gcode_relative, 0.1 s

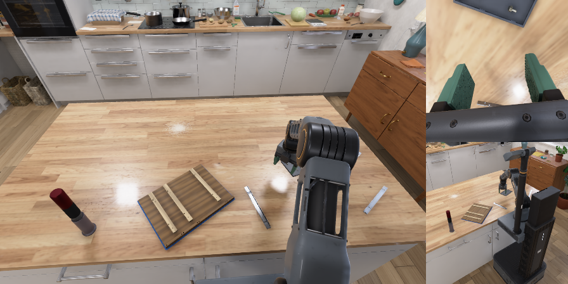R 580 -185 73, 0 0 -100, -71 -71 0, 67. Base. Camera 23 161 743, 73 -5 -68, -7 -100 0

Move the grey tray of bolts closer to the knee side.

G91 G1 X9.2 Y-17.2 Z0.5 A0.0 B0.1 C-6.7 S67.3
